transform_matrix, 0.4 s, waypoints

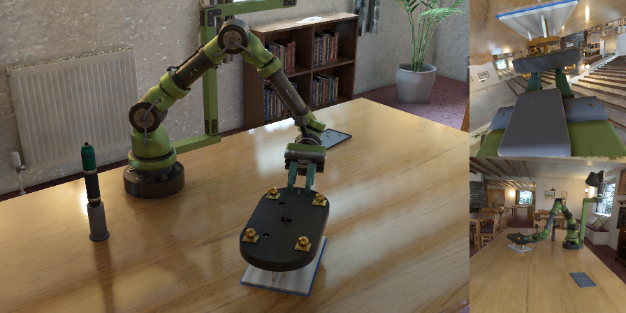R 416 167 118, 61 -73 -29, 77 64 0, 30. Camera 1268 -612 718, -74 52 -42, 58 81 -2
matrix: -0.192 0.767 0.613 0.416 0.223 0.642 -0.733 0.167 -0.956 -0.004 -0.294 0.118; gripper: 0.030

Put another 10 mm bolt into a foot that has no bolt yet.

matrix: -0.192 0.767 0.613 0.416 0.223 0.642 -0.734 0.167 -0.956 -0.004 -0.294 0.118; gripper: 0.002
